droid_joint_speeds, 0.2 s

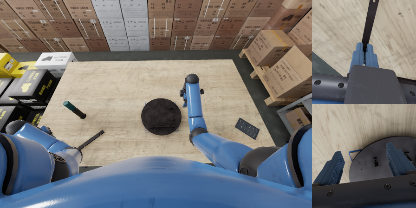R joints 0 19 87 0 -106 -90, 550 -216 111, 0 0 -100, -100 0 0, 80. L joints 64 23 76 0 -98 -18, 297 663 79, 0 1 -100, 71 -70 -1, 7. Torso joints 707. Base. Camera 97 -1 856, 50 -1 -87, -2 -100 0

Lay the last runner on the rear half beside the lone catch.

[0.00, 0.00, 0.01, 0.00, 0.00, 0.00, 0.14, -0.31, -0.40, 0.62, 0.02, -0.24, -0.34, 1.00, 0.000, 0.000, 0.000, 0.00]
